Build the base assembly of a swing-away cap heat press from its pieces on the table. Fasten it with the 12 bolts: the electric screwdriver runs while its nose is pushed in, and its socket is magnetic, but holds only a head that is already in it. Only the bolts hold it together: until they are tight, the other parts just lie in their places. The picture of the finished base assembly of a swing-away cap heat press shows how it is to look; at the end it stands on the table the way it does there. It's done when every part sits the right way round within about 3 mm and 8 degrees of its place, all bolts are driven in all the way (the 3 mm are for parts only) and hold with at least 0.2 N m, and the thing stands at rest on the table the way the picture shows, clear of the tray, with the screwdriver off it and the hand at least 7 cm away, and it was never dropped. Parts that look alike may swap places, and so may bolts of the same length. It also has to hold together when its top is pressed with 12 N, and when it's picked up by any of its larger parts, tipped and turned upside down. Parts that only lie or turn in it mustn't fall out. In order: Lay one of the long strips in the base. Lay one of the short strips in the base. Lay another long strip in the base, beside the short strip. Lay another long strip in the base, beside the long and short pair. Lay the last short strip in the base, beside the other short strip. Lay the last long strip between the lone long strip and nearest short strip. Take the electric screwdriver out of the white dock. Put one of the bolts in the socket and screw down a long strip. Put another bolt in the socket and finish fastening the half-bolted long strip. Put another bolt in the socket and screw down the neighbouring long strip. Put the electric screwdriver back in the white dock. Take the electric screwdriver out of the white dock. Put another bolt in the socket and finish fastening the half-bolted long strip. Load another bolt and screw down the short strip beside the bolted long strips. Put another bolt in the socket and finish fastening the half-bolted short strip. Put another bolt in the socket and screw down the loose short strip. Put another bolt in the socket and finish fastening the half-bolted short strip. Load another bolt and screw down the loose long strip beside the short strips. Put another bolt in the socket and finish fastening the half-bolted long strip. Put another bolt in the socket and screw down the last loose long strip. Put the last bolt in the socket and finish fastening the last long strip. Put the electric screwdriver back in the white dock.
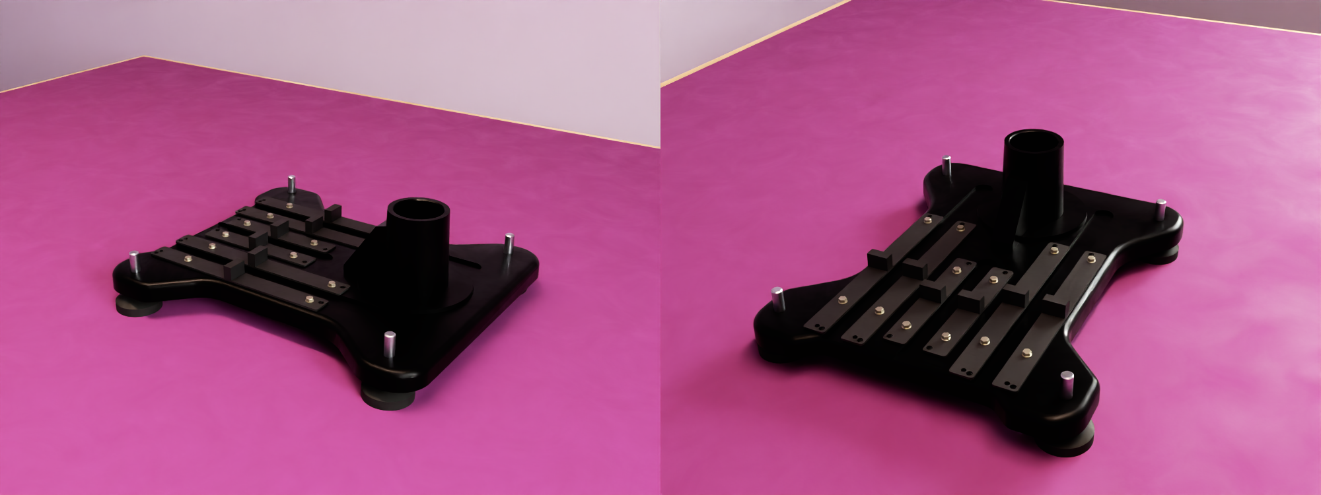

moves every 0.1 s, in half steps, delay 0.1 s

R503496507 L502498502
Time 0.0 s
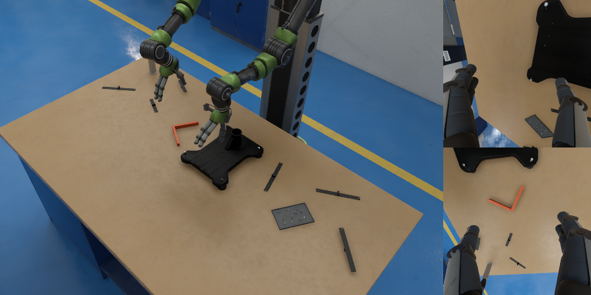C545 R451761592500600501432501427126t500425646i512574647m488574647e478671648 L495780534467588465560548564126t500575645i512426647m488426647e562721606

hold
hold
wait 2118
R501494504498500502500
R481478484486496508500 L502490502496500501500
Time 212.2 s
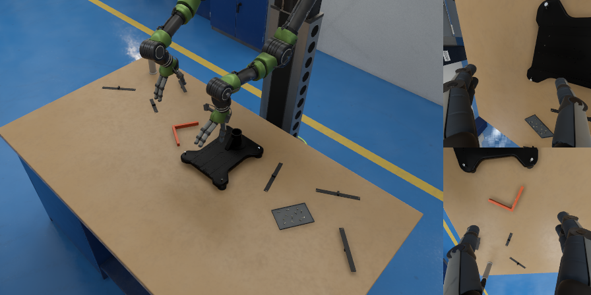C545 R451761592500600501432501427126t500425646i512574647m488574647e479672648 L495780534467588465560548564126t500575645i512426647m488426647e562721606

R454464463477492514500 L500482502493500503500
R437484476475484516500 L500476502491500502500
R433522508481478515500t500503500i500497500m500497500 L500474502489500502500
R439554543490474508500t500512500i500489500m500489500 L500474502489500502500
R443564562499472506500i500488500m500488500 L499474504489500502500
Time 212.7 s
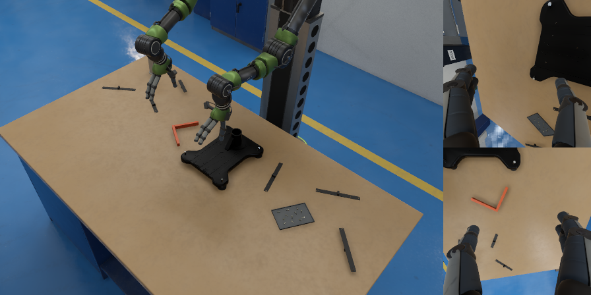C545 R441759587493599488438486422126t500426646i512573647m488573647e476668649 L494777534466586461559551562126t500575645i512426647m488426647e563723608

R451566576504472503500t500511500i500489500m500489500 L501474504491500504500
R456562583506470499500t500510499i500490499m500490499 L502472502491500504500
R459548578507472497500t500511500i500489500m500489500 L502472500489500504500
R474526552504482499500t500511500i500489500m500489500 L502474502489500502500
R489506524t500512500i500488500m500488500 L502482502
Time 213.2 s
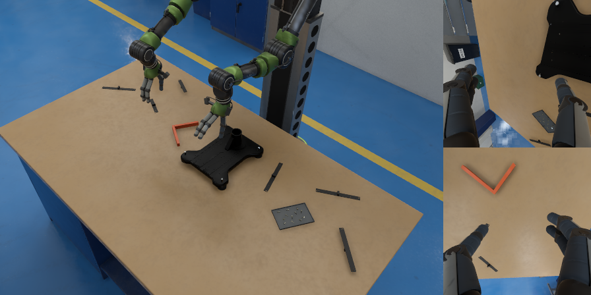C545 R429774601495599488457487411095t500443646i512555647m488555647e470676655 L494771534464582455558557558126t500575645i512426647m488426647e564725611

Rt500511500i500489500m500489500 L502488502
Rt500511500i500488500m500488500
Rt500512500i500488500m500488500
Rt500512500i500488500m500488500
Rt500512500i500488500m500488500
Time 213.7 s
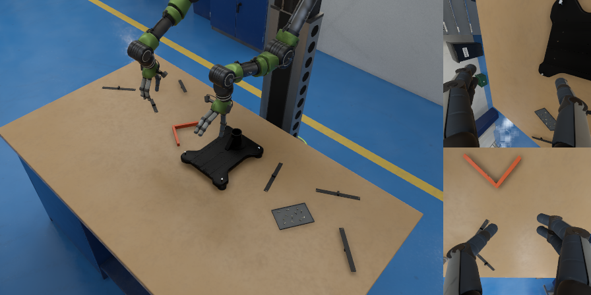C545 R427775604495599488460487409062t500460646i512539647m488539647e469677656 L494769534464580453558559556126t500575645i512426647m488426647e565726612

Rt500512500i500488500m500488500
hold
Rt500507498i500495499m500495499
Rt500516495i500488497m500488497
Rt500524490i500481494m500481494
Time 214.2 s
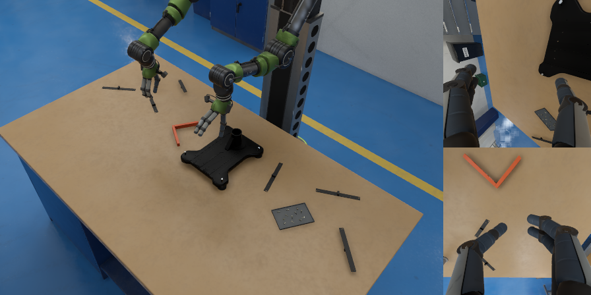C545 R427775604495599488460487409032t500475646i512524647m488524647e469677656 L494769534464580453558559556126t500575645i512426647m488426647e565726612

Rt500524489i500480493m500480493
Rt500492504i500504502m500504502
hold
hold
hold
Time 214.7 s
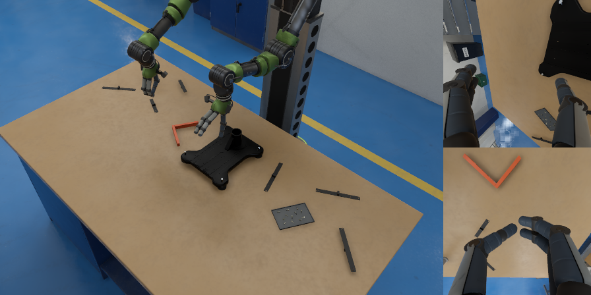C545 R427775604495599488460487409011t500486643i512515645m488515645e469677656 L494769534464580453558559556126t500575645i512426647m488426647e565726612

hold
hold
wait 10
R501494504
R489480494495498505500 L500496502
R475466483490496508500 L500494502
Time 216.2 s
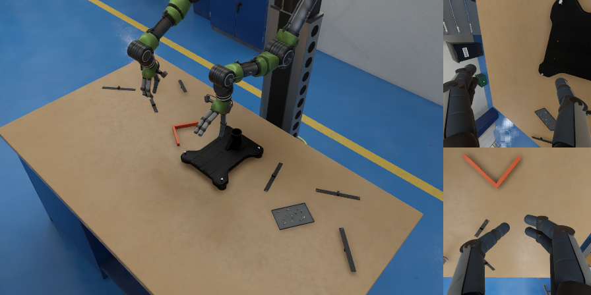C545 R427775603495599488460487409024t500479646i512520646m488520646e469678656 L494769534464580453558559556126t500575645i512426647m488426647e565726612

R464454475486494512500 L500492502
R460460484488492510500 L502490502
R461484515495486505500 L502488502
R464514552504480501500 L502486502
R472538580511476494500 L502486502
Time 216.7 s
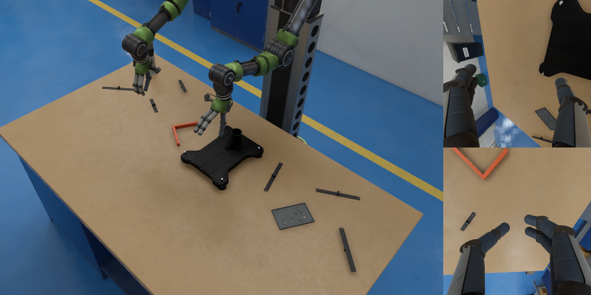C545 R418769601491598481467479408024t500479646i512520646m488520646e467673656 L494767534464580453558559556126t500575645i512426647m488426647e565726612

R478546594514476490500 L500486502498500502500
R478542594514474490500 L500486502
R476530583511476494500 L502486502
R485516556509482498500 L502486502498500500500
R497504528504492499500 L502486500496500501500
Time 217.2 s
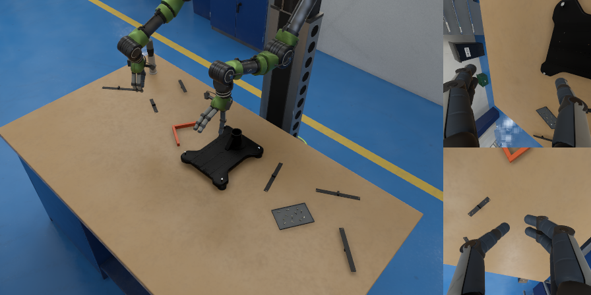C545 R411778619499599489484489402024t500479646i512520646m488520646e462679662 L494765534463580452557560556126t500575645i512426647m488426647e565726612

hold
R505496505
hold
hold
hold
hold
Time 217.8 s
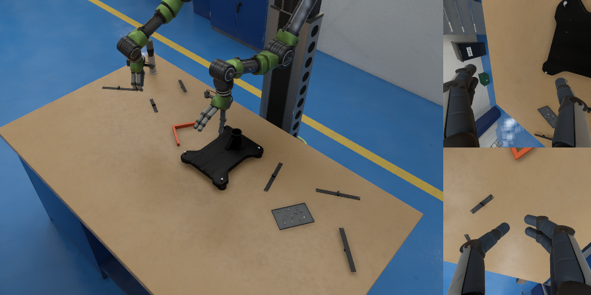C545 R411778620500600490486490401024t500479646i512520646m488520646e462680664 L494763534463579451557561555126t500575645i512426647m488426647e565726612

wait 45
R500496508498498500500
R490500512496494501500
R469504523492484500500
R447510535490474500500
R427516551485464501500
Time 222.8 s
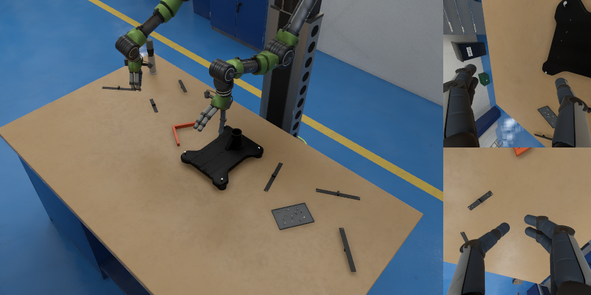C545 R407779622501599487492487401024t500479646i512520646m488520646e461680665 L494763534463579451557561555126t500575645i512426647m488426647e565726612

R411518573485456503500e476560563
R399516593487448506500e472554570
R395516614492442509500
R395514635498438512500
R402510650506438513500
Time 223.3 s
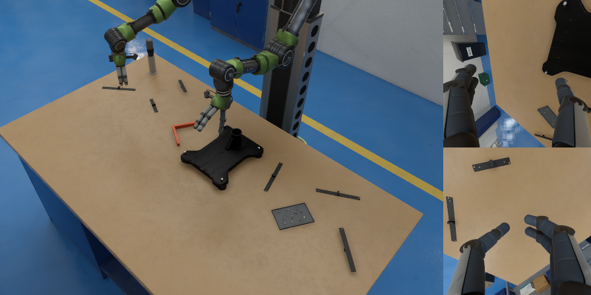C545 R385784640505598480529479407024t500479646i512520646m488520646e456693679 L494763534463579451557561555126t500575645i512426647m488426647e565726612

R410506660512438514500
R423500660518444514500
R437496651522450512500
R451494631522460512500
R466494605519470510500
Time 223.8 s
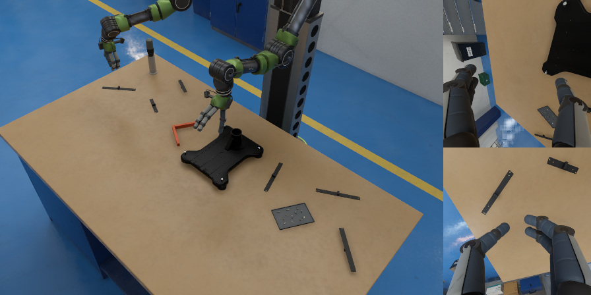C545 R367785674504600492567492426024t500479646i512520646m488520646e455707697 L494763534463579451557561555126t500575645i512426647m488426647e565726612

R480494572513480507500
R493494537507488503500
R499496514
hold
hold
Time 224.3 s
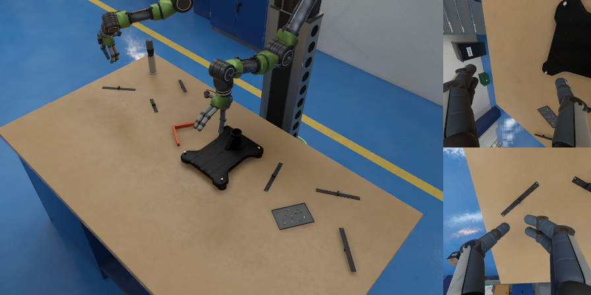C545 R363785686501600500576499435024t500479646i512520646m488520646e456712704 L494763534463579451557561555126t500575645i512426647m488426647e565726612

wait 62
L504496501
L504492501496500501500
L504488503491500502500
L502486502489500504500
R504496503 L502486502487500504500
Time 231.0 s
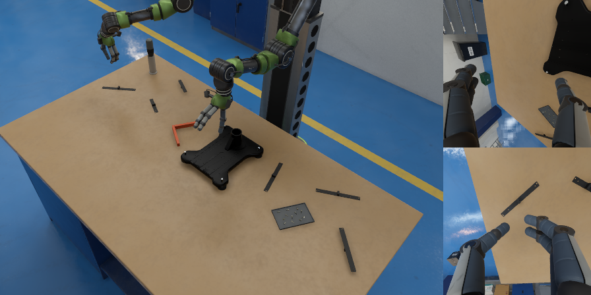C545 R362785686501600500576499435024t500479646i512520646m488520646e456712704 L494762534463577449557563553126t500575645i512426647m488426647e565727613

L502484500487500504500
L504484501487500504500
R506496501 L504484503487500504500
L504486503487500504500
L502484502487500504500
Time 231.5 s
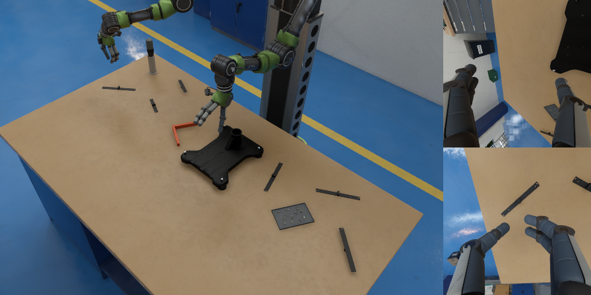C545 R362784686501600500576499435024t500479646i512520646m488520646e456712704 L494759534461571442555569547126t500575645i512426647m488426647e567730616

L504484501487500504500
L504484501487500504500
L504484501487500504500
L504484503489500504500
R504496503502502500500 L504486503487500504500
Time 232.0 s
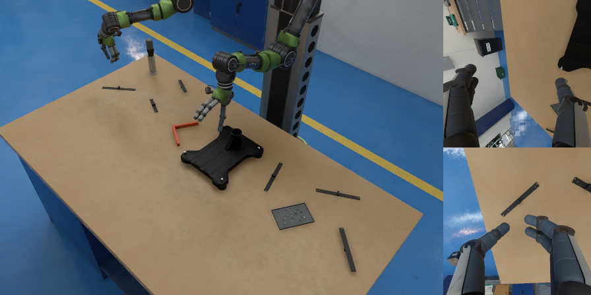C545 R363784686501600500576499435024t500479646i512520646m488520646e456712704 L494756534459564435553575540126t500575645i512426647m488426647e569732619

L504484501487500504500
L504484501487500504500
R504496501 L502484500487500504500
L504486503489500504500
L504486503489500504500
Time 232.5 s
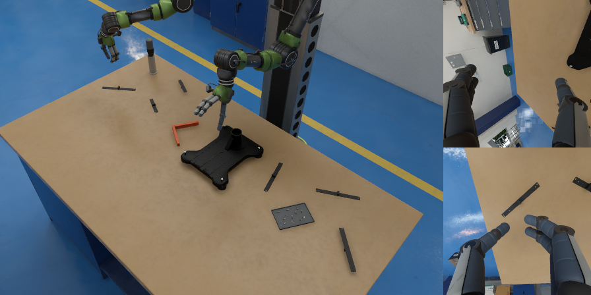C545 R363784686501600501575500434024t500479646i512520646m488520646e456712704 L494752534457556430551580532126t500575645i512426647m488426647e571734622

R506496501 L504484503487500506500
L504484503487500506500
L504486501487500504500
L504488501
L502494500
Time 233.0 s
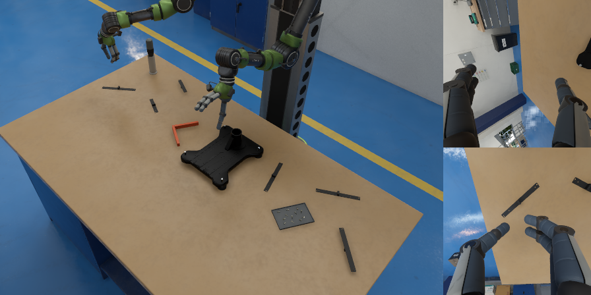C545 R363784686501600501575500434024t500479646i512520646m488520646e456712704 L494749535455548425549584525126t500575645i512426647m488426647e573736625

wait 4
R504496501
hold
hold
hold
R504500501 L504502501
R504508501e498508498 L504510501e498510498
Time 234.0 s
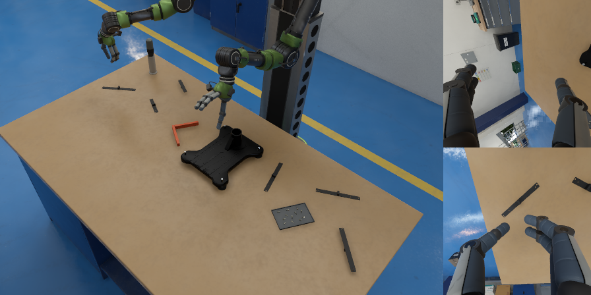C545 R363784686501600501575500434024t500479646i512520646m488520646e456712704 L494749535455547424548584524126t500575645i512426647m488426647e573736626

R504522501e498524498 L504526501e498524498
R504538501e498540498 L502540500e496542497
R502552500e496552497 L502554498e496554497
R502564500e496562497 L502564498e496564497
R502572500e498572498 L502572500e498574498
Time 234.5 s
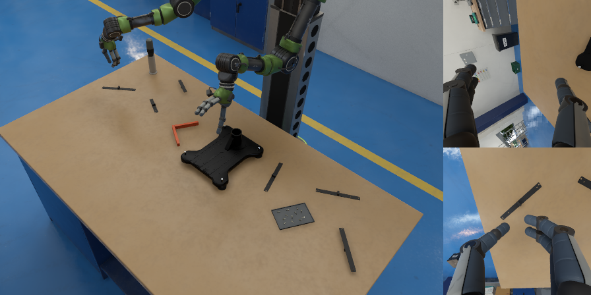C545 R363792687500600501576500434024t500479646i512520646m488520646e456718704 L494757535455547424548584523126t500575645i512426647m488426647e573742626

R504578501500500500500e498582498 L504578501e496584497
R504578501e496590497 L504580501e495592495
R502578500e494596497 L504580501e493598495
R500574498e493598497 L504576501e491602492
R500566498e493598497 L502568500e490602490
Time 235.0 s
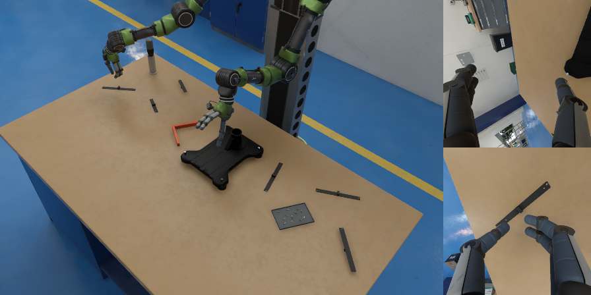C545 R363810687498600500576501435024t500479646i512520646m488520646e457732704 L494774535455547424548584523126t500575645i512426647m488426647e574755627

R498554498e491594494 L502554500e488596490
R498542500e491582496 L502540500e486586487
R498526500e491566496 L502524500e486570487
Re491548496 Le488552490
hold
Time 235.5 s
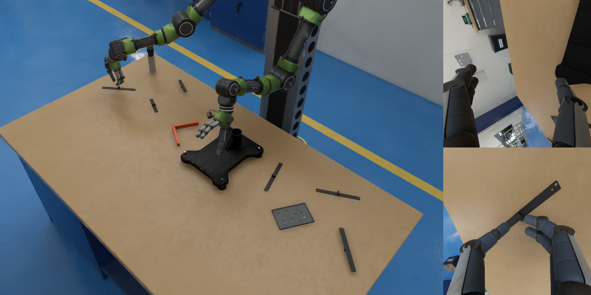C545 R363820687499600500576501435024t500479646i512520646m488520646e457744704 L494785535455547424548584523126t500575645i512426647m488426647e574768627

hold
hold
hold
hold
hold
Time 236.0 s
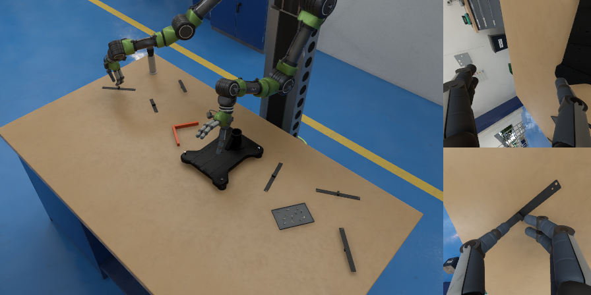C545 R363820687500600500576500435024t500479646i512520646m488520646e457748704 L494785535455547424548584523126t500575645i512426647m488426647e573772626

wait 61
R504498499t500501500
R505502497t500507498i500495499m500495499
R507506495t500514495i500490497m500490497
R507508495t500519492i500486495m500486495
R509510496t500496501i500501501m500501501
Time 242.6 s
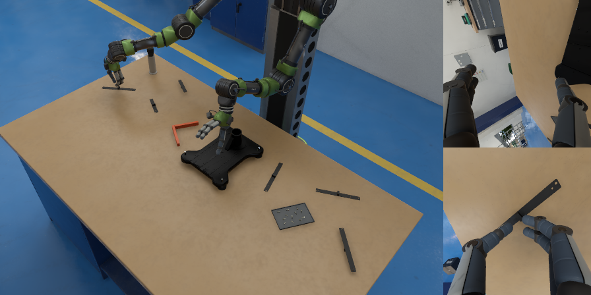C545 R363821686500600500576500434010t500487643i512515645m488515645e456748703 L494785535455547424548584524126t500575645i512426647m488426647e573772626

R509510496
R507510497498498502500
R506510499t500495502
R504510501
R504510501
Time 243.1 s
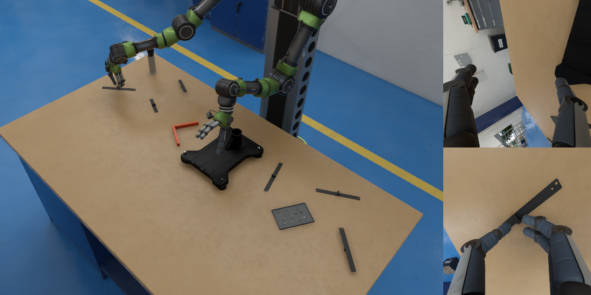C545 R364824685500600500576500435019t500481645i512517646m488517646e457748703 L494785535455547424548584524126t500575645i512426647m488426647e573772626

R504510501
R504508501
R502506500
R502504500
R504504501
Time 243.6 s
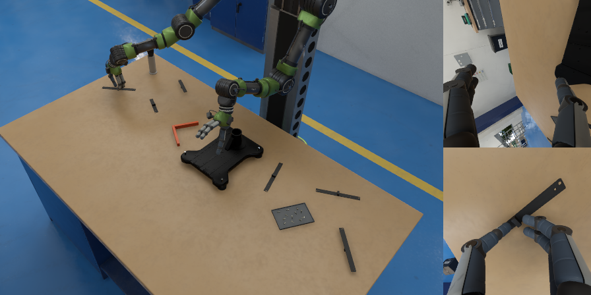C545 R364827685500600500576500435019t500481645i512517646m488517646e456747703 L494785535455547424548584524126t500575645i512426647m488426647e573772626

hold
R504502501
R504502501
hold
R504500503
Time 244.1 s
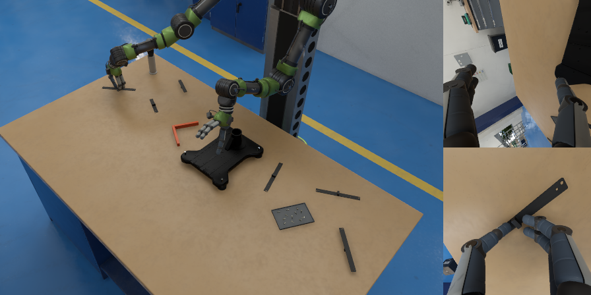C545 R364828685500600500576500435019t500481645i512517646m488517646e456747703 L494785535455547424548584524126t500575645i512426647m488426647e573772626

R504500503
R504502503
R504504501
R504496501
Rt500499501
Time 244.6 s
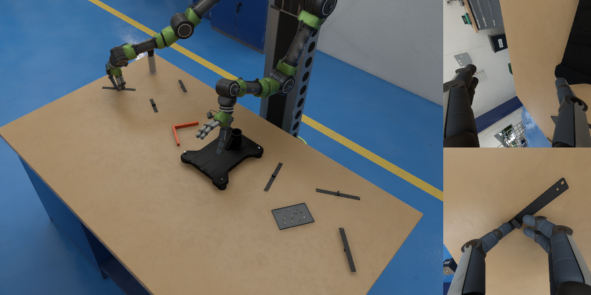C545 R364828685500600500576500435019t500481645i512518646m488517646e455746703 L494785535455547424548584524126t500575645i512426647m488426647e573772626

Ri500501500
hold
hold
hold
Rt500499500
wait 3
Rt500505500i500496500m500495500
hold
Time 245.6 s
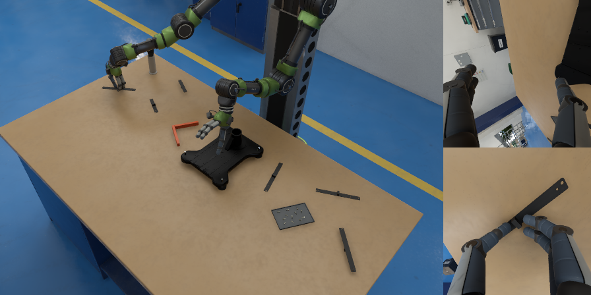C545 R364828685500600500576500435020t500481646i512519646m488517646e456747703 L494785535455547424548584524126t500575645i512426647m488426647e573772626

Rt500505500i500496500
R504498501t500505500i500495500m500495500
Rt500505500i500495500m500495500
Rt500505500m500495500
Rt500505500i500495500m500495500
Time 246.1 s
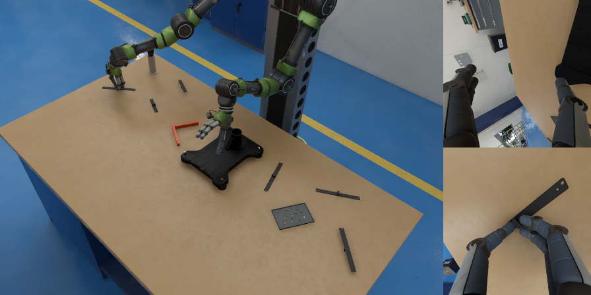C545 R364828685500600500576500435006t500488646i512512646m488510647e456746703 L494785535455547424548584524126t500575645i512426647m488426647e573772626

Rt500501500i500495500m500495500
Ri500495500m500496500
Rt500504498i500499499m500499499
Rt500509496i500496497m500496497
Rt500514494i500493496m500493496
Rt500513494i500491496
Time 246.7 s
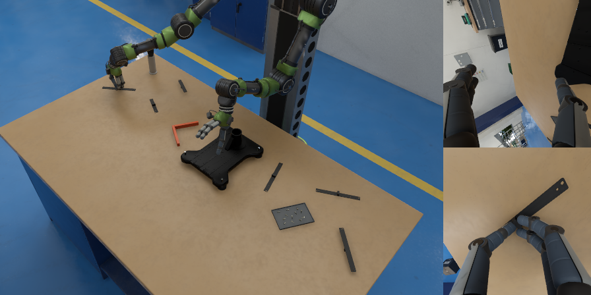C545 R364828685500600500576500435000t500491645i512509647m488505646e455746703 L494785535455547424548584524126t500575645i512426647m488426647e573772626

Rt500511495i500490496
Ri500489496
hold
hold
Rm500496498
hold
hold
Ri500489495
hold
hold
hold
hold
Rt500510496
hold
hold
Ri500488495
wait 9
Rt500509496
hold
hold
hold
hold
hold
hold
hold
hold
R504492501
R504482501
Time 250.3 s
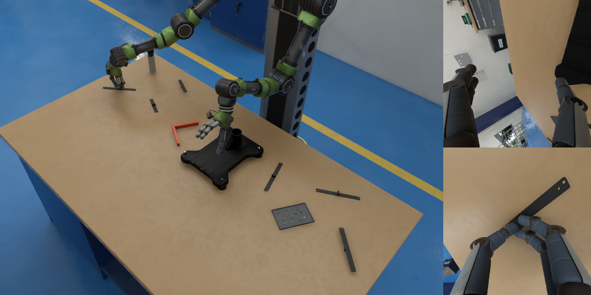C545 R364828685500600500576500435000t500493645i512510646m488502644e455746703 L494785535455547424548584524126t500575645i512426647m488426647e573772626

R504474501i500487494
R502470500
R502472500
R502474500
R504478501
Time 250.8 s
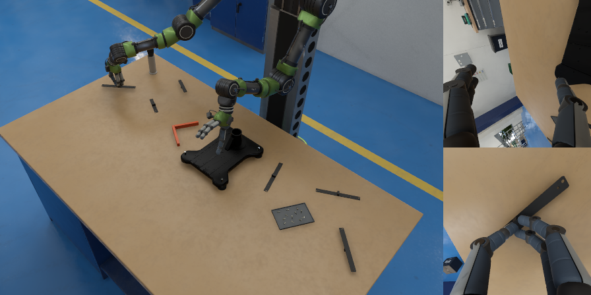C545 R364824685500600500576500435000t500493645i512510646m488502644e457748703 L494785535455547424548584524126t500575645i512426647m488426647e573772626

R504478501
R504480501
R504482501
R502482500
R502482500
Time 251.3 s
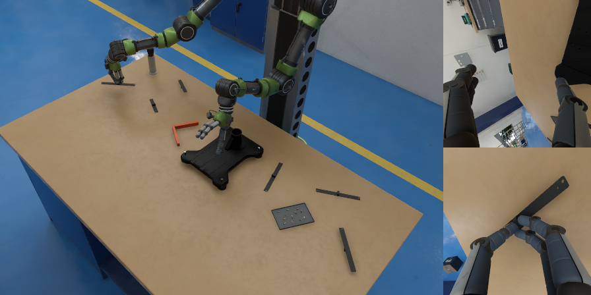C545 R364820685500600499576500435000t500493645i512510646m488502644e458750704 L494785535455547424548584524126t500575645i512426647m488426647e573772626

R502484500
R504484501
R504484501
R504484501
R502484500
